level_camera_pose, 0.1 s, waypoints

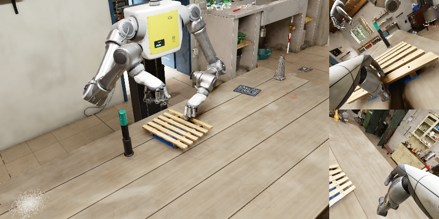R -74 575 1043, 0 100 0, 89 0 -46, 23, tips 15 24 122, 17 78 123, 6 47 80, -11 43 71. L 74 844 1341, -19 97 -17, 60 25 76, 9, tips 17 -34 122, 19 -69 124, 7 -49 68, -11 -46 60. Base. Camera 876, -4 50 87, 100 7 0
R482644511500600500589500454023t500500500i500500500m500500500r500500500 L518711585481597483560525576009t500500500i500500500m500500500r500500500 B500500500

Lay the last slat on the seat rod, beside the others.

R482644511500600500588500453022t500501499 L518711585480597483559525577000t504487496i502513495 B500501500
